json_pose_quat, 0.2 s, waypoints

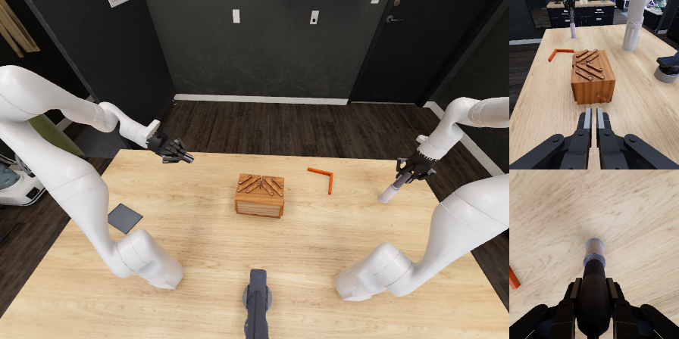R 440 -592 941, -2 2 -100, -50 -86 -1, 29. L 426 301 1019, -15 -87 -47, -98 18 0, 5. Camera -83 4 1581, 64 4 -77, 6 -100 0
{"right": {"position": [0.440, -0.592, 0.941], "rotation": [0.009, -0.966, 0.260, 0.013], "gripper": 0.029}, "left": {"position": [0.426, 0.301, 1.019], "rotation": [0.395, 0.550, -0.657, 0.331], "gripper": 0.005}}

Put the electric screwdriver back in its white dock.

{"right": {"gripper": 0.050}, "left": {"position": [0.427, 0.301, 1.019], "rotation": [0.398, 0.552, -0.653, 0.331], "gripper": 0.007}}
